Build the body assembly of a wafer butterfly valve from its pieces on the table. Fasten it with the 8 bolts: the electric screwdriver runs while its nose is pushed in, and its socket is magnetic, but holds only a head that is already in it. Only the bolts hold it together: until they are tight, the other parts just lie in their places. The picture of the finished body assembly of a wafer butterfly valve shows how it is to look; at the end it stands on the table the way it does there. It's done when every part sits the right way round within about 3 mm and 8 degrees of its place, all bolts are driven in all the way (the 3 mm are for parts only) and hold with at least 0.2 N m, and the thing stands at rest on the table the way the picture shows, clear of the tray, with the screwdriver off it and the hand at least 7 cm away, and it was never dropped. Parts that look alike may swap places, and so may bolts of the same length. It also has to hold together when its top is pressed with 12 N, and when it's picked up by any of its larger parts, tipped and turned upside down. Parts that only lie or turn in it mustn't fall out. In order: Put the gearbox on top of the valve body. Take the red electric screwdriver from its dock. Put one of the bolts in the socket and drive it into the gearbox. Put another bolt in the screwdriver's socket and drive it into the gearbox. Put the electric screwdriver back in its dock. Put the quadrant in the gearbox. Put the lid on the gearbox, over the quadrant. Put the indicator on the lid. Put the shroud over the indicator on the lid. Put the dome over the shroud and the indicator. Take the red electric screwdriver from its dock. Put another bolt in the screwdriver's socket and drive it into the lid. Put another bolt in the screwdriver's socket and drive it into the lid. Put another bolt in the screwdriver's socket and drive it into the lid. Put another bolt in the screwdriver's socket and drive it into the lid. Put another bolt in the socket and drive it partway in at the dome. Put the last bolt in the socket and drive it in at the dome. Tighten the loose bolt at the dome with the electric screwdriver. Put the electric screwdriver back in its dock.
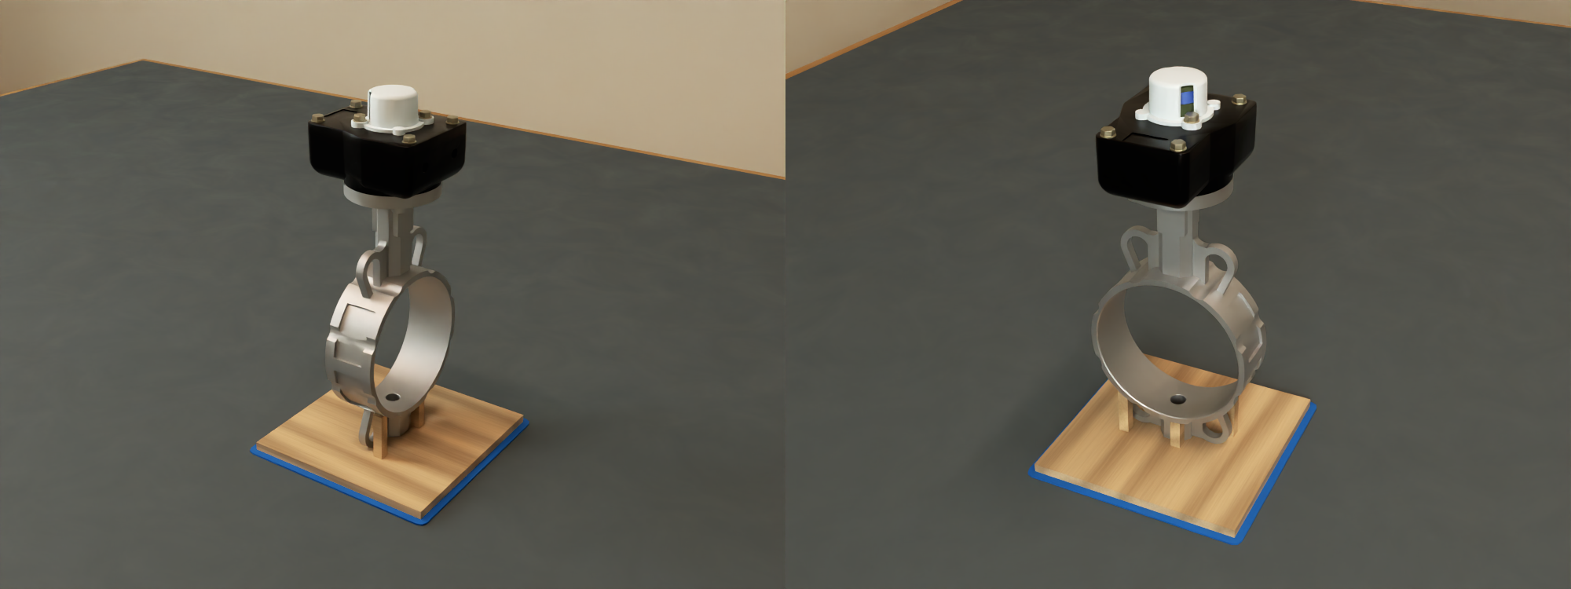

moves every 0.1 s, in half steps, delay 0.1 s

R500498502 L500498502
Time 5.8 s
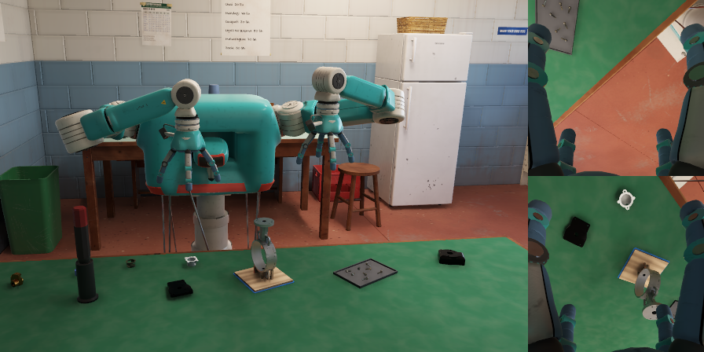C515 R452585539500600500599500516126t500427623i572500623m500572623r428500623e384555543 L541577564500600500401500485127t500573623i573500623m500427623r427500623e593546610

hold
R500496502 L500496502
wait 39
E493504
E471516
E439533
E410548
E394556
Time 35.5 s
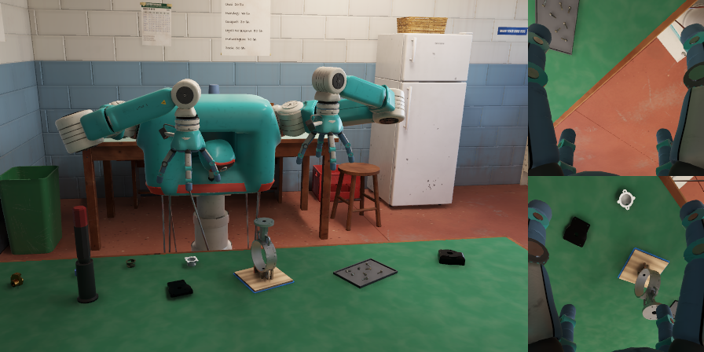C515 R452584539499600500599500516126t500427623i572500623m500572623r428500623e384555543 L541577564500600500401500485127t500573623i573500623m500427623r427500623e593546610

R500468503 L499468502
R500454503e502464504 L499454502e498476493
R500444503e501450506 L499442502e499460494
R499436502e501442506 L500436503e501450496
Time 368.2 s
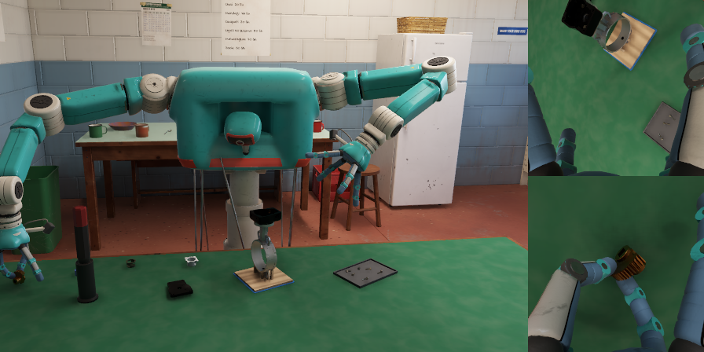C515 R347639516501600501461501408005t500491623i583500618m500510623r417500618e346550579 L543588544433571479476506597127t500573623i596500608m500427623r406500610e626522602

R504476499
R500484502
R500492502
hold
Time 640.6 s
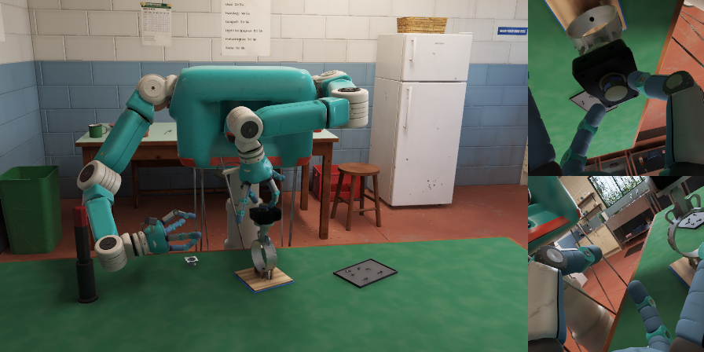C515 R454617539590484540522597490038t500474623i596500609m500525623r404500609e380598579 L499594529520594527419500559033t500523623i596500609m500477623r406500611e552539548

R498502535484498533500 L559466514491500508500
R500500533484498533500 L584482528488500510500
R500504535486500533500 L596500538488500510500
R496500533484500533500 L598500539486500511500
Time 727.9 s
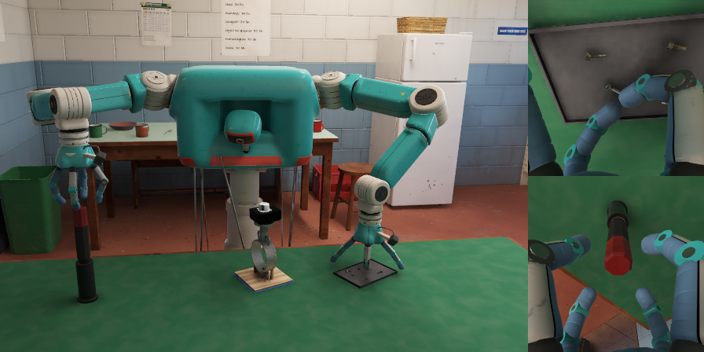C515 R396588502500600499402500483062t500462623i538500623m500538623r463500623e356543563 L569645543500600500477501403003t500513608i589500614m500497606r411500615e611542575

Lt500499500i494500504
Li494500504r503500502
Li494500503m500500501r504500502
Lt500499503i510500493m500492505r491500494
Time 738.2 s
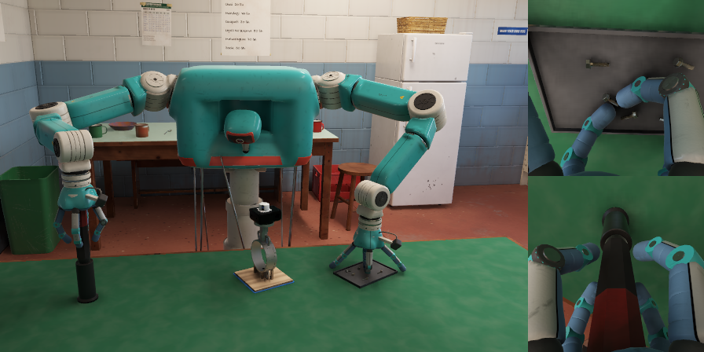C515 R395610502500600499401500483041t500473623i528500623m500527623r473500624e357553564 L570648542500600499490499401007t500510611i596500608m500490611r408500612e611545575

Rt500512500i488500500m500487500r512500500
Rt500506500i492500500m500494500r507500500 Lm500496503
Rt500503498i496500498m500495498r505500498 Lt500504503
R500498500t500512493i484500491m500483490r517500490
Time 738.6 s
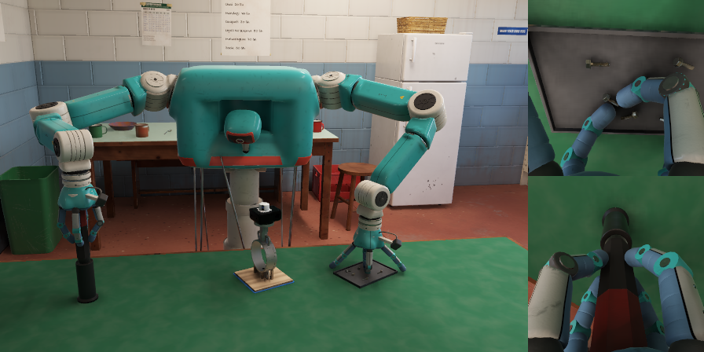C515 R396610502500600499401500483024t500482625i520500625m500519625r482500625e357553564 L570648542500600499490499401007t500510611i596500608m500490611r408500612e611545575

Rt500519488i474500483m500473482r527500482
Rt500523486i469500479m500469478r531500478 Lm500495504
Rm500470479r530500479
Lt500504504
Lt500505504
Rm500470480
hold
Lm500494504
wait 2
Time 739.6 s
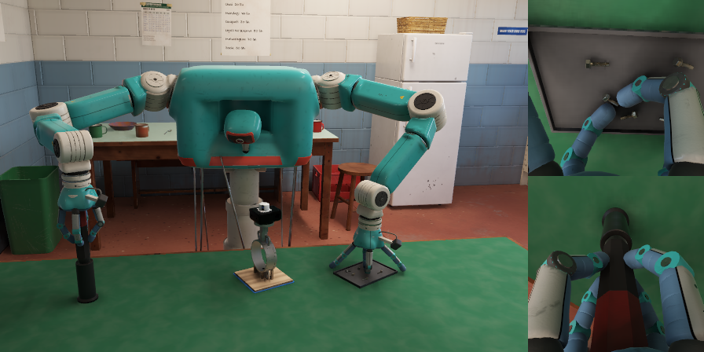C515 R395610502500600499401500483021t500483623i518500623m500517623r484500623e357553564 L569648542500600499490499401009t500511611i596500608m500489611r408500612e611545575

hold
hold
Lm500494504
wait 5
Lm500494504
Lt500505504
hold
hold
hold
Lm500494504
hold
Rm501470480
Rm501470480
Rm501470480
Rm501470480
Ri470499480m501470480
Ri470499480m501470480
Ri470499480m501470480 Lr498500498
Ri470499480m501470480
Ri470499480m501470480r529499480
Ri470499480m501470480r529499480 Lr498500498
Ri470499480m501470480r529499480
Ri470499480m501470480r530499480
Ri470499480m501470480r530499480
Ri470499480m501470480r529499480
Ri470499480m501470480r529499480
Ri470499480m501470480r529499480
Ri470499480m501470480r529499480
Ri470499480m501470480r529499480 Lt500506503
Ri470499480m501470480r529499480
Ri470499480m501470480r529499480 Lt500505503
Ri470499480m501470480r529499480
Ri470499480m501470480r529499480
Ri470499480m501470480r529499480
Ri470499480m501470480r529499480 Lt500503503
Ri470499480m501470480r529499480
Ri470499480m501470480r529499480 Lt500502503
Ri470499480m501470480r529499480
Ri470499480m501470480r529499480 Lt500502503
Ri470499480m501470480r529499480 Lt500502503m500495504
Ri470499480m501470480r529499480
Ri470499480m501470480r529499480
Ri470499480m501470480r529499480 Lt500502502
Ri470499480m501470480r529499480
Ri470499480m501470480r529499480 Lt500501502m500496504
Ri470499480m501470480r529499480 Lm500497504r494500495
Ri470499480m501470480r529499480 Lt500495500m500504501
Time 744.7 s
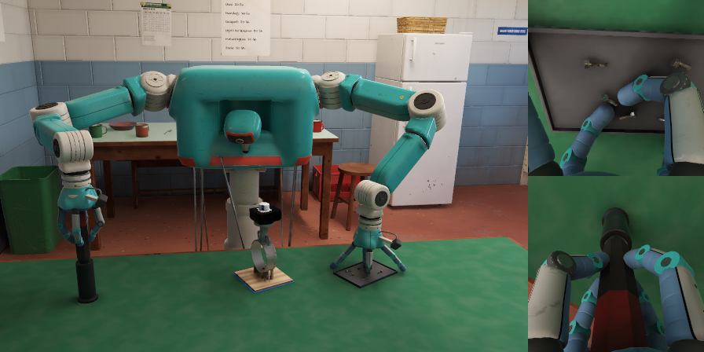C515 R395610502500600499401500483021t500483623i518500623m500517623r484500623e357553564 L569648541500600499490499401011t500512612i596500608m500488612r410500614e611544574

Ri470499480m501470480r529499480 Lm500505500r494500495
Ri470499480m501470480r529499480 Lt500494499m500506499
Ri470499480m502470480r529499480 Lt500495500m500505500
Ri470499480m502470480r529499480 Lm500504501
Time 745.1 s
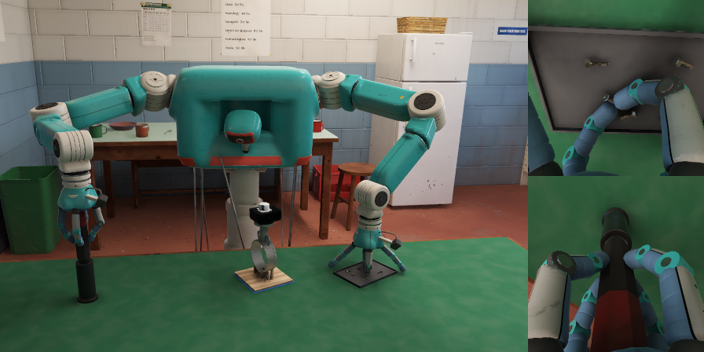C515 R395610502500600499401500483021t500483623i518500623m500517623r484500623e357553564 L569649542500600499490499401000t500506610i596500608m500493610r404500609e611545574

Ri470499480m502470480r529499480 Lt500499500i500500501m500502499
Ri470499480m502470480r529499480 Lt500498498i498500502m500505496r502500501
Ri470499480m502470480r529499480 Li496500503r503500503
Ri470499480m502470480r529499480 Li495500504r503500503
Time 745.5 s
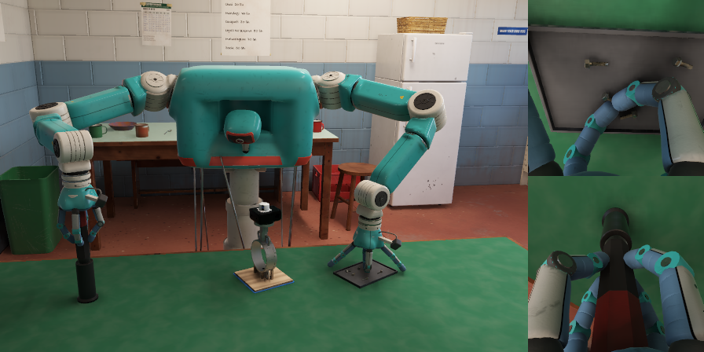C515 R395610502500600499401500483021t500483623i518500623m500517623r484500623e357553564 L569648542500600499490499401000t500505611i596500609m500494610r404500609e611545574

Ri470499480m502470480r529499480 Li495500504r505500504
Ri470499480m502470480r529499480 L503496504t500498499m500504498r503500503
Ri470499480m502470480r529498480 L503488504i497500503r502500501
Ri470498480m502470480r529498480 L500480502t500497498i496500503m500505497
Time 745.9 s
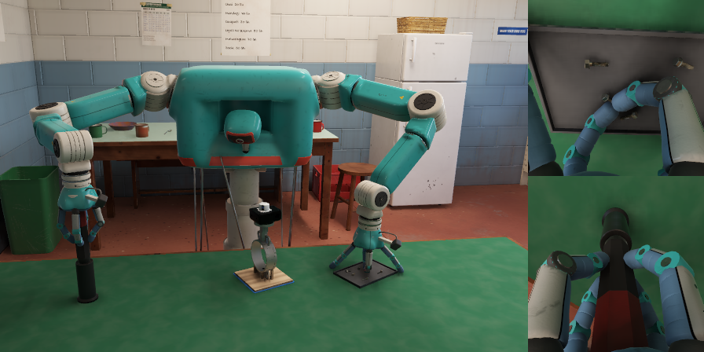C515 R396610502500600499401500483021t500483623i518500623m500517623r484500623e357553564 L570648542500600500490500401000t500505610i591500613m500494610r410500614e611544575

Ri470498480m502470480r529498480 L498476500i496500503m500506496r499500499
Ri470498480m502470480r529498480 L498480500t500496497i498500501m500507495
Ri470498480m502470480r529498480 Lt500495497i498500501m500508495r499500499
Ri470498480m502470480r529498480 Lt500495496i497500502m500509494r499500499
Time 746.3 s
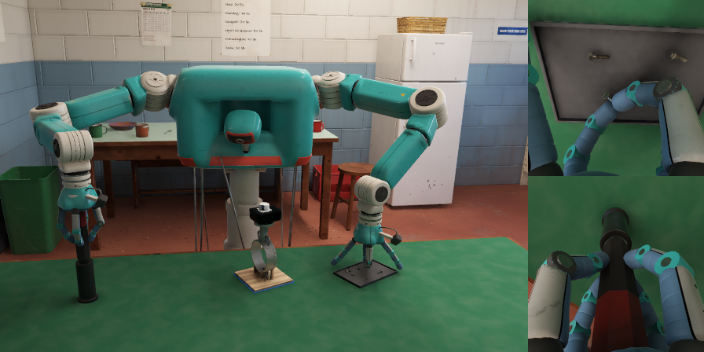C515 R396610502500600499401500483021t500483623i518500623m500517623r484500623e357553564 L569645542500600499490499401000t500505610i587500616m500494610r412500616e612542575

Ri470498480m502470480r529498480 Lt500494496i495500503m500510493r499500499
Ri470498480m502470480r529498480 Lt500493495i495500503m500511492r499500499
Ri470498480m502470480r529498480 Lt500492494i495500503m500511491r499500499
Ri470498480m502470480r529498480 Li495500502m500512490
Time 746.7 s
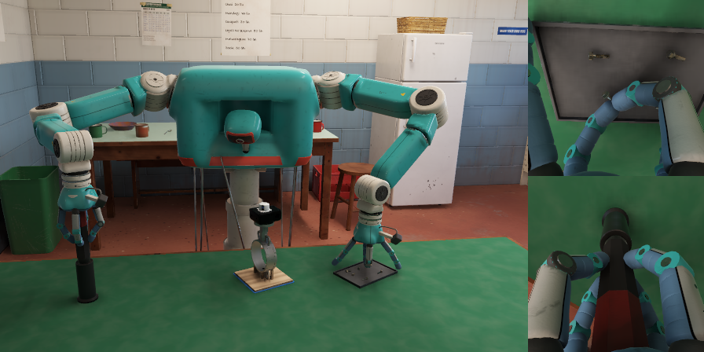C515 R396610502500600499401500483021t500483623i518500623m500517623r484500623e357553564 L569645542500600500490500401000t500505611i583500618m500494611r416500618e612542575

Ri470498480m502470480r529498480 Li496500502r498500499
Ri470498480m502470480r529498480 Li496500502
Ri470498479m502470480r529498480 Li497500502r498500498
Ri470498479m502470480r529498480 Lm500513489
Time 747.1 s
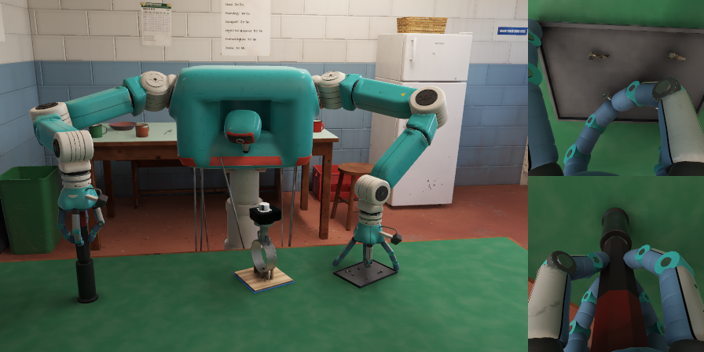C515 R396610502500600499401500483021t500483623i518500623m500517623r484500623e357553564 L569645542500600500490500401000t500505611i578500620m500494611r416500619e612542575

Ri470498479m502470480r529498480 Li498500501
Ri470498480m502470480r529498480
Ri470498480m502470480r529498480
Ri470498480m502470480r529498480
Ri470498480m502470480r529498480
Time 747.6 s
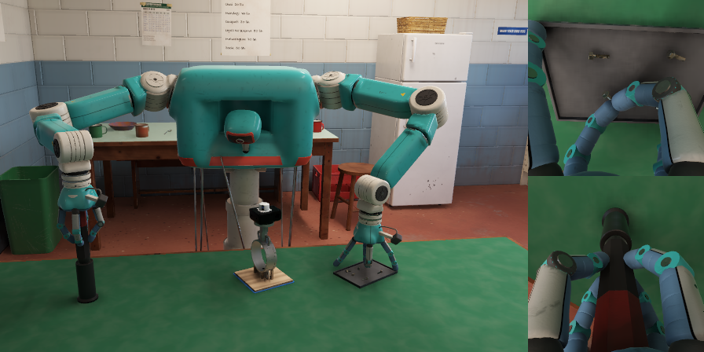C515 R396610502500600499401500483021t500483623i518500623m500517623r484500623e357553564 L569645542500600500490500401000t500505611i576500622m500494611r419500620e612542575

Ri470498480m502470480r529498480
Ri470498480m502470480r529498480
Ri470498480m502470480r529498480
Ri470498480m502470480r529498480
Ri470498480m502470480r529498480
Ri470498480m502470480r529498480
Ri470498480m502470480r529498480
Ri470498480m502470480r529498480
Ri470498480m502470480r529498480
Ri470498480m502470480r529498480
Ri470498480m502470480r529498480
Ri470498480m502470480r529498480
Ri470498480m502470480r529498480
Ri470498480m502470480r529498480
Ri470498480m502470480r529498481
Ri470498480m502470480r529498481
Ri470498480m502470480r529498480
Ri470498480m502470480r529498480
Ri470498480m502470480r529498480
Ri470498479m502470480r529498480
Ri470498479m502470480r529498480
Ri470498479m502470480r529498480
Ri470498479m502470480r529498480
Ri470498479m502470480r529498480
Ri470498479m502470480r529498480
Ri470498479m502470480r529498480
Ri470498480m502470480r529498481
Ri470498480m502470480r529498481
Ri470498479m502470480r529498480
Ri470498479m502470480r529498480
Ri470498479m502470480r529498480
Ri470498480m502470480r529498481
Ri470498480m502470480r529498481
Ri470498480m502470480r529498481
Ri470498479m502470480r529498480
R500484502i470498479m502470480r529498480 L500486502
R500460502t501522486i470498480m502470480r529498481 L500462502
R499434504i470498480m503470480r529498481 L498444500502494500500
R499414506i470498480m503470480r529498481 L494440501508482499500
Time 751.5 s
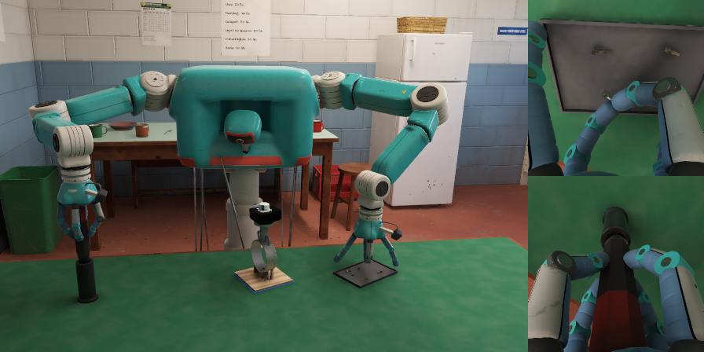C515 R396605502500600499401500483021t500483623i518500623m500517623r484500623e357552564 L569640542500600500490500400000t500505611i576500622m500494611r419500620e613540576

R499404506i470498479m503470480r529498480 L492448499514472500500e492472491
R499402504i470498480m503470481r529498481 L490464500518468499500
R503400504498498498500i470498480m503470481r529498481 L488474500518466499500
R516400507497494496500i470498480m503470481r529498481 L488478500518466499500
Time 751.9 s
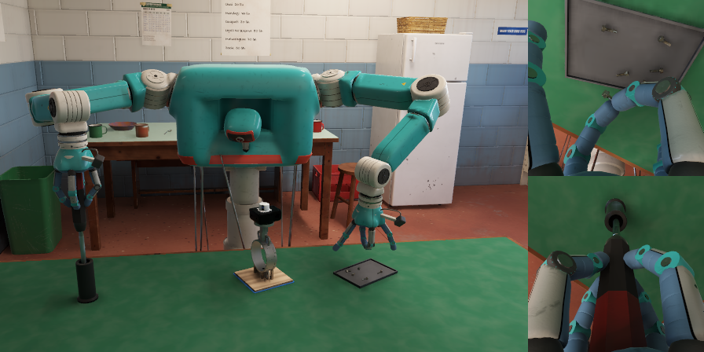C515 R396584502500600498401500483021t500483623i518500623m500517623r484500623e356541563 L567631542500599512514512402000t500505611i576500622m500494611r419500620e611534574

R531400513493488493500i470498480m503470480r529498481 L489478498518466499500
R549410522488480488500i470498480m503470480r529498481 L489480498518466499500
R560424530485474486500i470498480m503470480r529498481 L489478498518466499500
R565438533485472484500i470498480m503470480r529498481 L489478498518466499500
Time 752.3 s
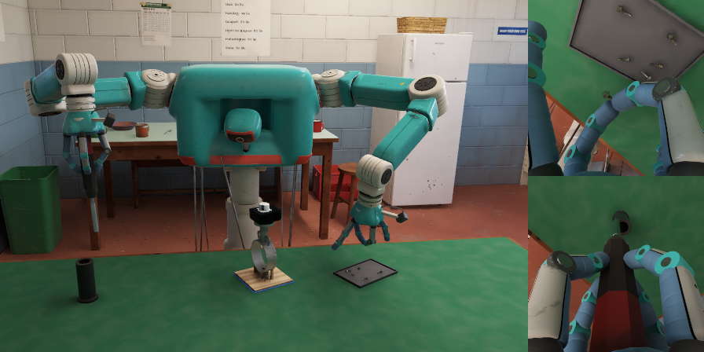C515 R403567505507599492404505472021t500483623i518500623m500517623r484500623e356536563 L565627541496597523535523409000t500505611i576500622m500494611r419500620e610534572

R565452533485470482500i470498480m503470480r529498481 L490478500518466501500
R565468533483470483500i470498480m503470480r529498481 L490478500518466501500
R565482535483472483500i470498480m503470480r529497481 L490478502518466499500
R565492537485472482500i470498480m503470480r529497481 L490478502518466499500
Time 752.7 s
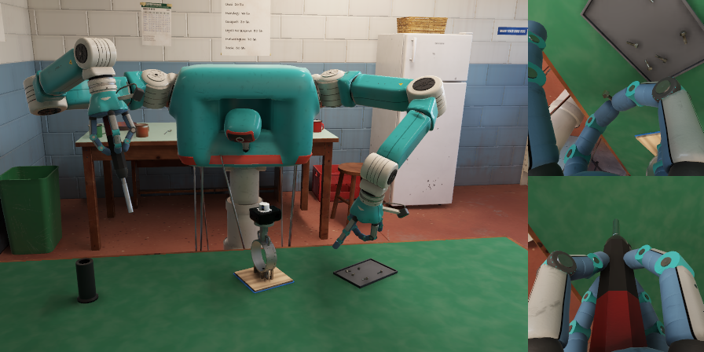C515 R418559512522596483414511451021t500483623i518500623m500518623r484500623e355535564 L563623541489593535557534425000t500505611i576500622m500494611r419500620e608535571

R565496537485470482500i470498480m503470480r529497481e497512505 L490478500518466499500
R565496537483470483500i470498480m503470480r529497481 L489480498518468499500
R565496537483470483500i470498480m503470480r529497481 L487480498516466499500
R567498535483470483500i470498480m503470480r529497481 L490478500516466499500
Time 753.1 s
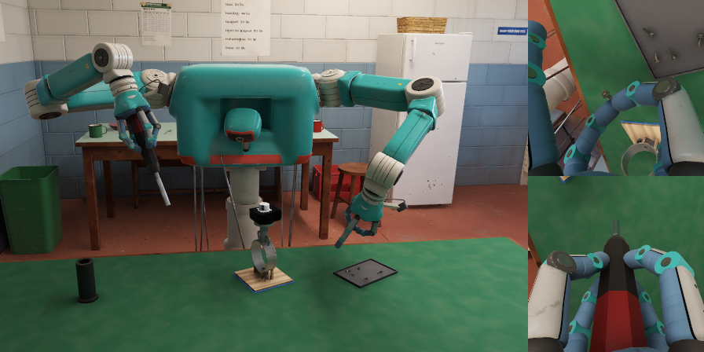C515 R432559519538590478428514432021t500483623i518500623m500518623r484500623e354538565 L560619541480588543573542447000t500505611i576500622m500494611r419500620e607535570

R569498533483472483500i470498480m503470480r529497481 L492476499518466499500
R569498533485472482500i470498480m503470480r529497481 L492476499518466499500
R569496533485470482500i470498480m503470480r529497481 L490478500518466499500
R568494531483470483500i470498480m503470480r529497481 L490478502518466499500
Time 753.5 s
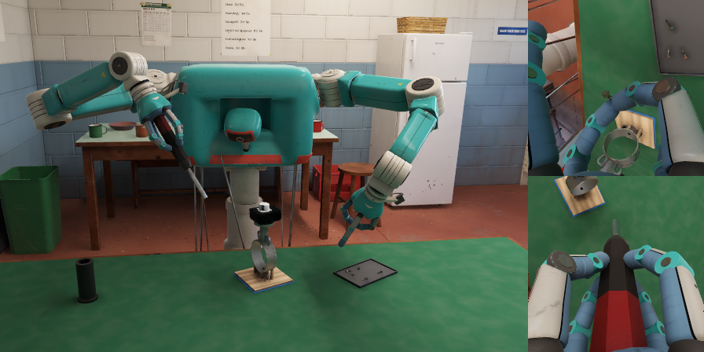C515 R448560526553582478446513417021t500483623i518500623m500518623r484500623e357544562 L558615541469582548584547473000t500505611i576500622m500494611r419500620e607535570

R568494531483470483500t501522487i470498480m503470480r529497481 L490478502518466501500
R569494533483472483500t501522487i470498480m503470480r529497481 L490478500518466501500
R567496533483472483500t501522487i470498480m503470480r529497481 L490478500518466499500
R567498533483470483500t501522487i470498480m503470480r529497481 L490478502518466499500
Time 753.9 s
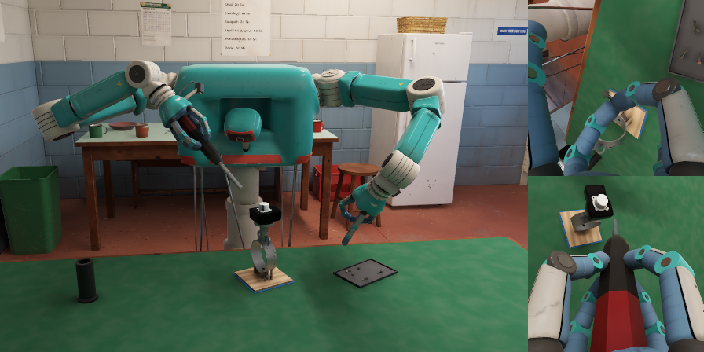C515 R463559532568571481467507406021t500483623i518500623m500518623r484500623e362551558 L556611541457576549588548502000t500505611i576500622m500494611r419500620e608535571

R567500535483470483500t501522487i470498480m503470480r529497481 L490478502516466499500
R567508533483470485500t501522487i470498480m503470480r529497481e535538480 L492480501516466499500
R566516531485472484500t501522487i470498480m503470480r529497481 L492480501518466499500e508490509
R568522529485472482500t501522487i470498480m503470480r529497481e541550489 L492478501518466501500
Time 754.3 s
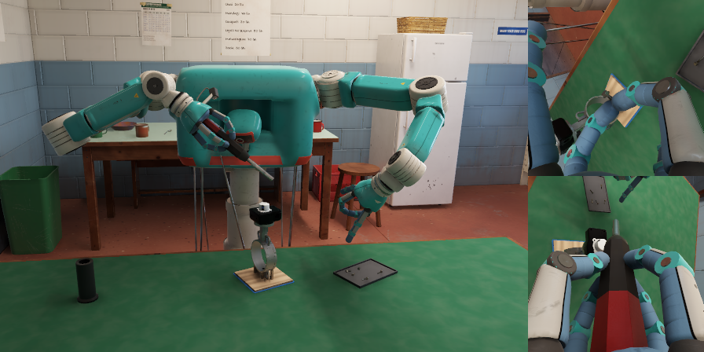C515 R480562540580560491491496400021t500483623i518500623m500518623r484500623e372561554 L553607541444569546583544534000t500505611i576500622m500494611r419500620e611534573

R564522529483472483500t501522487i470498480m503470480r529497481 L490476500516466501500e510486510
R552526527488476488500t501522487i469498480m503470480r529497481 L489482504518468499500
R534510520490484490500t501522487i470498480m503470480r529497481 L490474500518466499500
R514506512t501522487i470498480m503470480r529497481 L489480506518466499500
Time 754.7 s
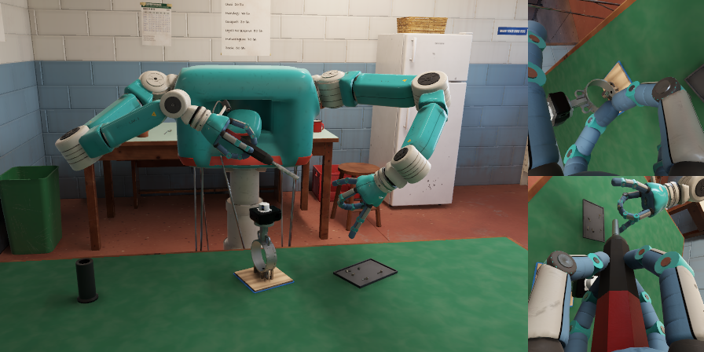C515 R491567545586550500508487401021t500483623i518500623m500517623r484500623e380570553 L550602540434564539571538559000t500505611i576500622m500494611r419500620e613531576

R503498506498498498500i470498480m503470480r529497481 L491478504518466499500
R500494502i470498480m503470480r529497481 L490478502518466499500
Ri470498480m503470480r529497481 L490478500518466499500
Ri470498480m503470480r529497481 L488478500516466501500
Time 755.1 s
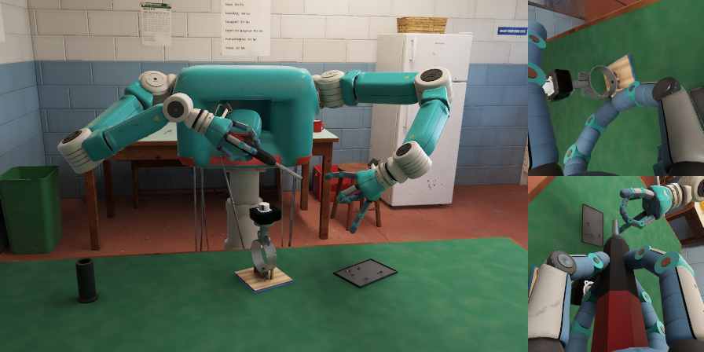C515 R492567546587550500508486401021t500483623i518500623m500517623r484500623e380570553 L548598540426560529554528580000t500505611i576500622m500494611r419500620e616529580

Ri470498480m503470480r529497481 L486478502516466501500
Ri470498480m503470480r529497481 L482482503518468499500
Ri470498480m503470480r529497481 L472486505514472500500
Ri470498480m503470480r529497481 L463492507508484501500
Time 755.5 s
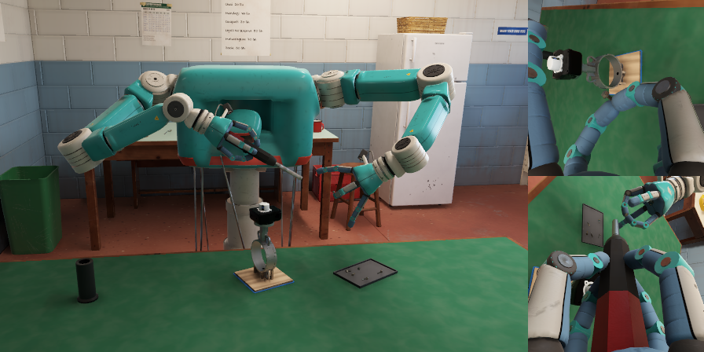C515 R492567546587550500508486401021t500483623i518500623m500517623r484500623e380570553 L545595540420557519535518592000t500505611i576500622m500494611r419500620e618527583

Ri470498480m503470480r529497481 L465496506m500513488
Ri470498480m503470480r529497481 L478498504
Ri470498479m503470480r529497481
Ri470498479m503470480r529497481
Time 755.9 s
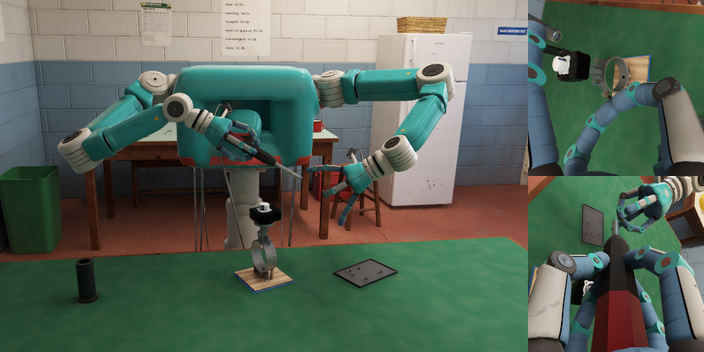C515 R492567546587550500508486401021t500483623i518500623m500517623r484500623e380570553 L539595541419557517531516594000t500505611i576500622m500494611r418500620e617526582

Ri470498480m503470480r529497481
Ri470498480m503470480r529497481
Ri470498480m503470480r529497481
Ri470498480m503470480r529497481
Ri470498480m503470480r529497481
Ri470498480m503470480r529497481
Ri470498480m503470480r529497481
Ri470498480m503470480r529497481
Ri470498480m503470480r529497481
Ri470498480m503470480r529497481
Ri470498480m503470480r529497481
Ri470498480m503470480r529497481
Ri470498480m503470480r529497481
Ri470498480m503470480r529497481
Ri470498480m503470480r529497481 Lt500493495
Ri470498480m503470480r529497481
Ri470498480m503470480r529497481
Ri470498480m503470480r529497481 Lm500514488
Ri470498480m503470480r529497481
Rt501521487i470498480m503470480r529497481
Rt501521487i470498480m503470480r529497481
Rt501522487i470498480m503470480r529497481
Rt501522487i470498480m503470480r529497481
Rt501522487i470498480m503470480r529497481
Rt501521487i470498480m503470480r529497481
Rt501521487i470498480m503470480r529497481
Rt501522487i470498480m503470480r529497481
Rt501522487i470498480m503470480r529497481
Rt501522487i470498480m503470480r529497481
Rt501521487i470498480m503470480r529497481
Rt501521487i470498480m503470480r529497481
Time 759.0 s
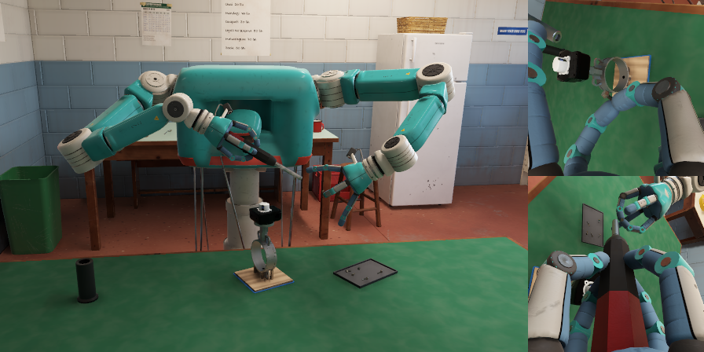C515 R492567546587550500508486401021t500483623i518500622m500517623r484500623e380570553 L539595541419557517531516594000t500505611i576500622m500494611r417500619e617526582

Rt501522487i470498480m503470480r529497481
Rt501522487i470498480m503470480r529497481
Rt501522487i470498480m503470480r529497481
Rt501521487i470498480m503470480r529497481
Rt501521487i470498480m503470480r529497481
Rt501522487i470498480m503470480r529497481
Rt501522487i470498480m503470480r529497481
Rt501522487i470498480m503470480r529497481
Rt501521487i470498480m503470480r529497481
Rt501521487i470498480m503470480r529497481
Ri470498480m503470480r529497481
Rt501522487i470498480m503470480r529497481
Rt501522487i470498480m503470480r529497481
Rt501522487i470498480m503470480r529497481
Rt501521487i470498480m503470480r529497481
Rt501521487i470498480m503470480r529497481
Ri470497480m503470480r529497481
Rt501522487i470497480m503470480r529497481
Rt501522487i470497480m503470480r529497481
Rt501522487i470497480m503470480r529497481
Rt501521487i470497479m503470479r529497481
Rt501521487i470497479m503470479r529497481
Rt501521487i470497480m503470480r529497481
R506492499507504503500t501522487i470497480m503470480r529497481
R520488497514512510500t501522487i470497480m503470480r529497481
R530484495521516513500t501521487i470497480m503470480r529497481
R535482494523518516500t501521487i470497480m503470480r529497481
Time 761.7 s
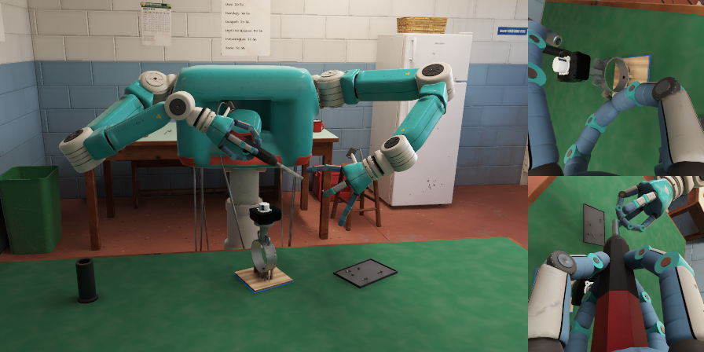C515 R494566545584554499503493400021t500483623i518500623m500517623r484500623e385567549 L539595541419557517531516594000t500505611i576500622m500494611r417500619e617526582

R533484492523518516500t501521487i470497480m503470480r529497481
R531482490523520516500t501522487i470497480m503470480r529497481
R531482490525520516500t501522487i470497480m503470480r529497481
R533480490525518516500t501522487i470497480m503470480r529497481 Lm500514487
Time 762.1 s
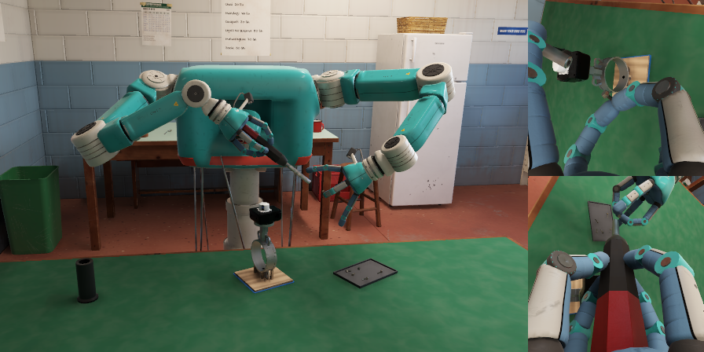C515 R500564543578563498491508401021t500483623i518500623m500517623r484500623e394562544 L539595541419557517531516594000t500505611i576500622m500494611r417500619e617526582

R532484494519516513500t501522487i470497480m503470480r529497481
R527492503508514509500t501522487i470497480m503470480r529497481
R517498507t501522487i470497480m503470480r529497481
Rt501522487i470497480m503470480r529497481
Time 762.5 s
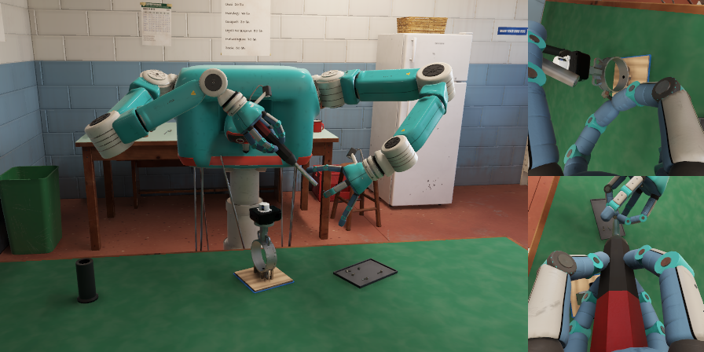C515 R507562541571570498478520405021t500483623i518500622m500517623r484500623e404556540 L539595541419557517531516594000t500505611i576500622m500494611r417500619e617526582

Rt501522487i470497480m503470480r529497481
Rt501522487i470497480m503470480r529497481
Rt501522487i470497480m503470480r529497481
Rt501522487i470497480m503470480r529497481
Rt501522487i470497480m503470480r529497481
Rt501522487i470497480m503470480r529497481
Rt501522487i470497480m503470480r529497481
Rt501522487i470497480m503470480r529497481
Rt501522487i470497480m503470480r529497481 L498496502500498498500
